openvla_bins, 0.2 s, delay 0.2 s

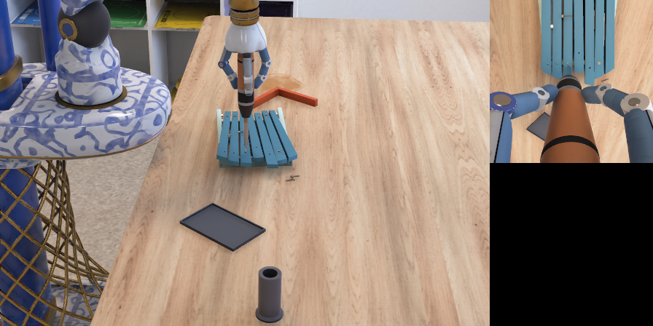R 5 -167 1761, 3 85 53, 89 22 -40, 29, tips 0 -25 145, 18 11 144, -17 12 144. Base. Camera 903, 0 -88 -48

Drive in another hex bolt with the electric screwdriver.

128 128 129 128 128 128 25 128 128 128 128 128 128 128 128 128 128 128 128
